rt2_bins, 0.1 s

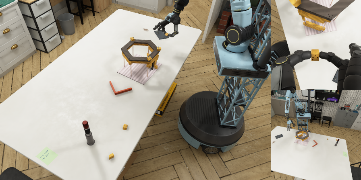R 524 -196 208, 29 30 -91, 77 -64 4, 20, tips 0 -25 158, 30 111 168, 0 19 160, -30 111 168. Base. Camera 581 1306 1154, 9 -67 -73, -99 -13 0

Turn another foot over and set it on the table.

0 136 132 130 142 117 128 245 128 128 128 128 128 128 128 128 128 128 128 128 128 128 128
